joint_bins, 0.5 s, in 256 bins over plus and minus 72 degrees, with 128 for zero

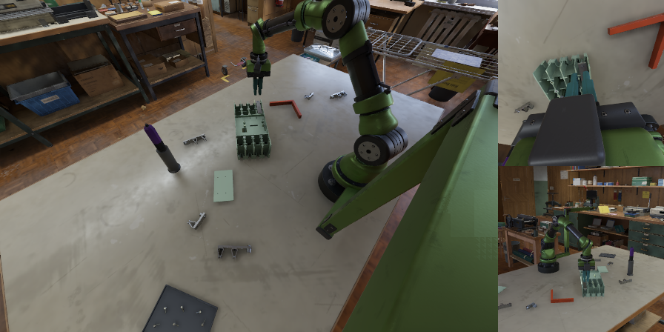R joints 14 43 7 69 -28 83 8, 512 -87 115, -4 3 -100, -63 -77 0, 10. Camera 31 449 536, 41 -41 -81, -71 -71 0

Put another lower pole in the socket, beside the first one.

128 124 133 136 127 123 129 108
